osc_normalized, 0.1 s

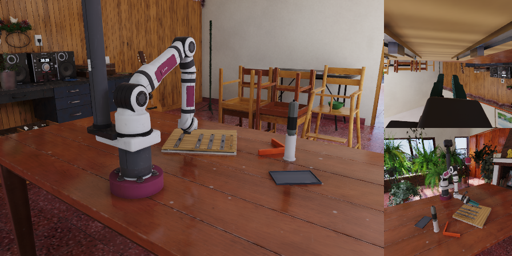R 463 170 69, 72 61 -32, -62 78 9, 16. Camera -596 -710 457, 75 60 -28, 63 -78 -1

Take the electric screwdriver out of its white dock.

[0.014, -0.123, 0.025, 0.035, 0.030, 0.100, 0.60]
